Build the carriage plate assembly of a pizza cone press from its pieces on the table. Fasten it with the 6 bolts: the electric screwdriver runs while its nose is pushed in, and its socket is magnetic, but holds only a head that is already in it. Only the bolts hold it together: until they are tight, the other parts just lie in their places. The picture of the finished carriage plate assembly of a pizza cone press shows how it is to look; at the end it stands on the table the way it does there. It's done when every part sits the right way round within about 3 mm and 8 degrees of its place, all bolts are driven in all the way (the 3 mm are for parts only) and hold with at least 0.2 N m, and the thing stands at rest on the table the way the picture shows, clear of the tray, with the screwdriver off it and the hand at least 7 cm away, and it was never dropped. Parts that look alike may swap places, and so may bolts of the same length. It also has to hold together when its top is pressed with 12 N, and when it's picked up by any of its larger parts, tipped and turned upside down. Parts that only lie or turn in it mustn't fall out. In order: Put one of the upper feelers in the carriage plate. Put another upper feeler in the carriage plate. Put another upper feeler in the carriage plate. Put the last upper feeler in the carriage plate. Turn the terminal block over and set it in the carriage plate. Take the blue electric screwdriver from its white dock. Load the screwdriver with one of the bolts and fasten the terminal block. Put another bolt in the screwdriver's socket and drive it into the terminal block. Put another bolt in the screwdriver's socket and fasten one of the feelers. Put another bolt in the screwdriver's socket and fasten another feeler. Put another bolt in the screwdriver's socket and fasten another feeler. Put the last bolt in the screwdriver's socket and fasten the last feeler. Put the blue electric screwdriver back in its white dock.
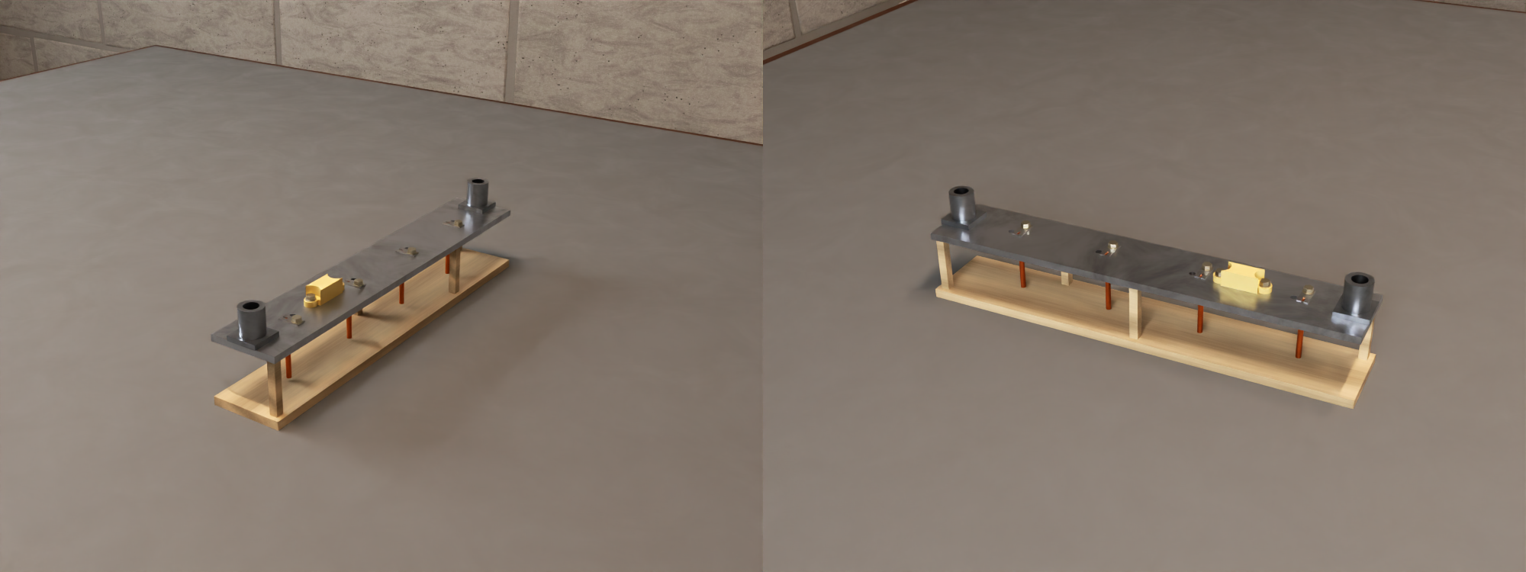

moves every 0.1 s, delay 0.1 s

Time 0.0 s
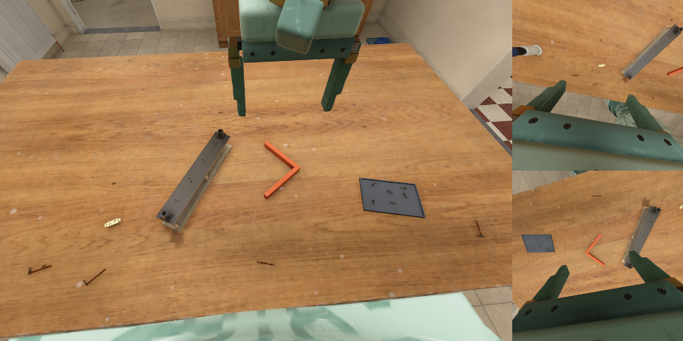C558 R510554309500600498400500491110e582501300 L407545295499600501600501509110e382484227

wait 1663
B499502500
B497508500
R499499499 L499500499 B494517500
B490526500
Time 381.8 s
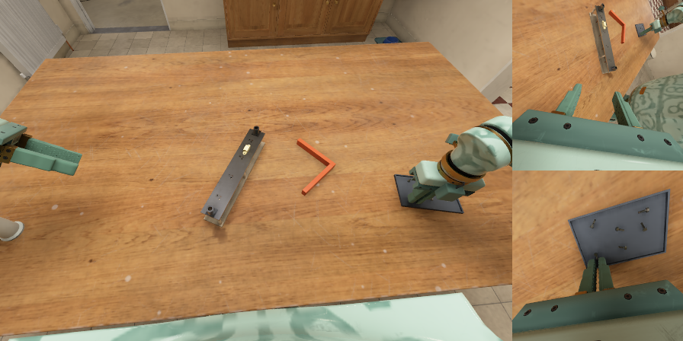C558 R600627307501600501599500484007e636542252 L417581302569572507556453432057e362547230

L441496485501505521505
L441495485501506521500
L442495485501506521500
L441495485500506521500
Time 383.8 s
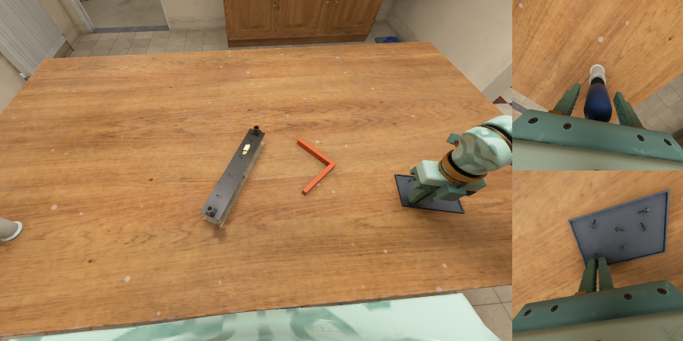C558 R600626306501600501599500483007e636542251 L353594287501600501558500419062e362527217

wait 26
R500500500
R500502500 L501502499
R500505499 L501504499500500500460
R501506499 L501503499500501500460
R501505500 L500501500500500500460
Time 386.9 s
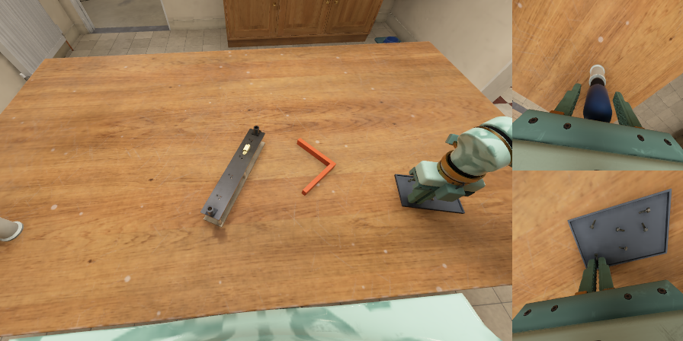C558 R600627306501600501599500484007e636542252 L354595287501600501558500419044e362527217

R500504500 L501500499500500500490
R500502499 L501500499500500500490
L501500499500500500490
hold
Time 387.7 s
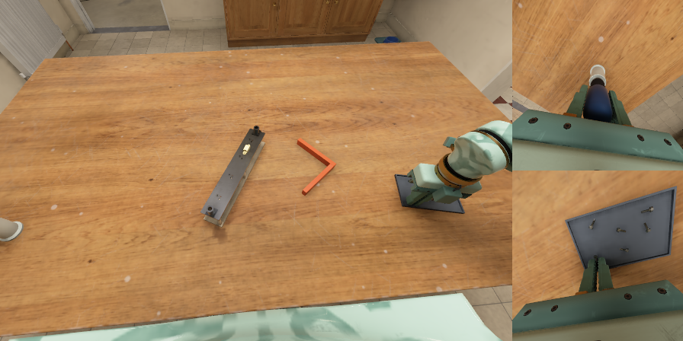C558 R600629306501600501599500483002e636542252 L354595287500600501558501419036e362527217

hold
hold
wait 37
R500497499 L501497499
R500493500500498501500 L501492499
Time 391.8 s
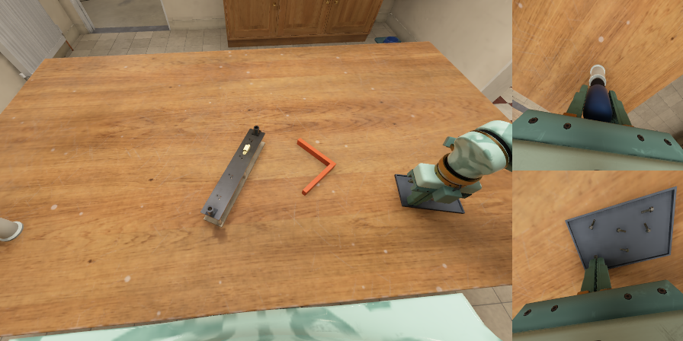C558 R600629306501600501599500484002e636542252 L354595287500600501558501419036e363527217

R495488501501494502500 L501481499
R487484503501489503500 L500470500
R475483507501483505500 L500464500
R464485510502477507500 L500461501
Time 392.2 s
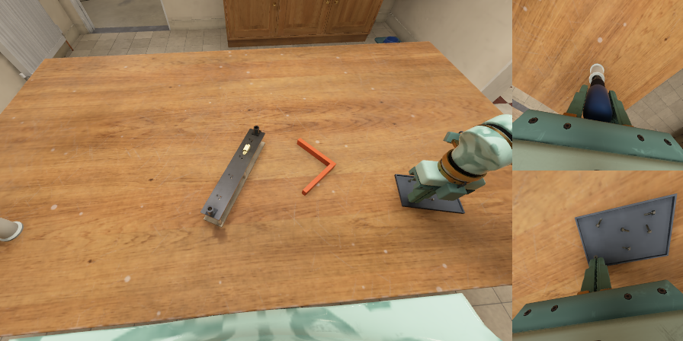C558 R597624307498600502600502492002e636542251 L354589287500600501558500419036e363525217

R455488512503474508500e493501522 L502462501500500499500
R449489515504473509500 L506464502501500499500e500499501
R447490515505473509500 L516472505502500497500
R447491515506473509500e487505530 L528482509503500495500
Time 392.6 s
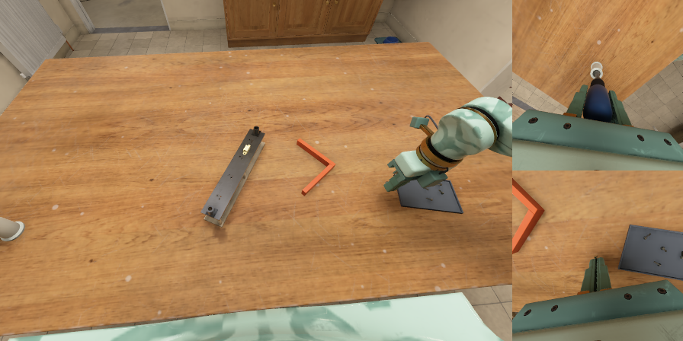C558 R580619312487599503595512528002e634543261 L355574287501600501558500419036e363523217

R447490515507473509500 L540491512505500493500
R448490515508473508500 L548498514506500492500
R448490515509473508500 L552502515506500491500
R447490516510473509500 L554502516507500490500
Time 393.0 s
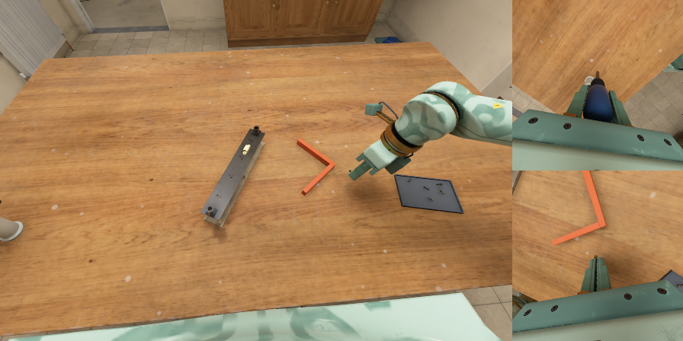C558 R558615319474596504575518564002e627545274 L370569292510599507558500419036e363524218

R447491515510474508500 L554502516507500490500
R448491514511474508500 L554501516507500490500
R448490515513475508500e474503527 L553502517507500490500
R448490515513475508500 L553502518507500490500e501539525
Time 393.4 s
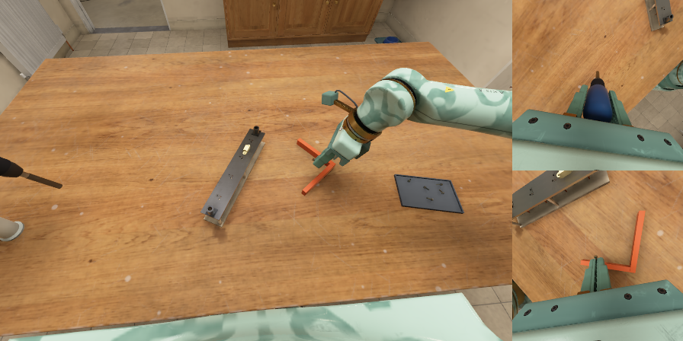C558 R535611325461592505542513590002e617548286 L392571299523596516558500419036e362532222

R447489515514476508500 L554501517507501490500
R447488515515476508500 L554500517507501490500
R448490515516476507500 L554501516506500490500
R449490515516477507500 L555500517507500490500
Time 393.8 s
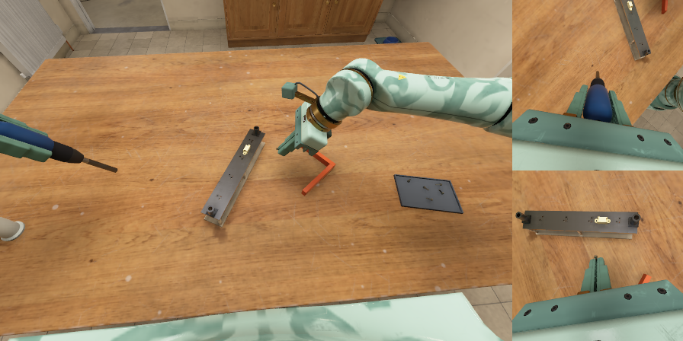C558 R513608332449586506507497600002e604549297 L414572306535590525558500418036e363548234

R453490514515480507500 L555499517507500490500
R459490513514482506500 L554499516507500490500e519532533
R471493510511487505500 L554499515507500490500
R482496506507493503500 L553500515507500491500
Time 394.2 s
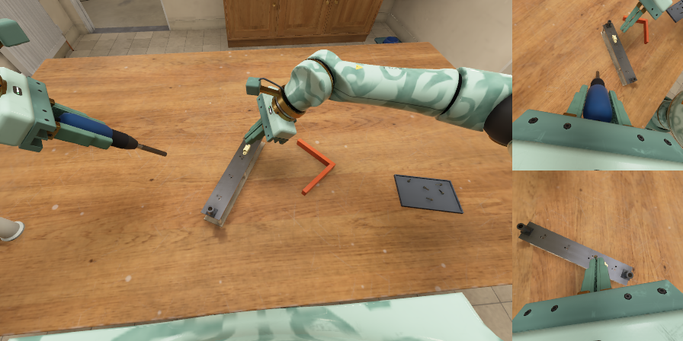C558 R493604338440580506477475594002e591551304 L436573313547582533558500419036e369561247

R492498502503497502500 L551501515507500491500
L547502514506500491500e528530522
L538503511505501492500
L528503508504500494500
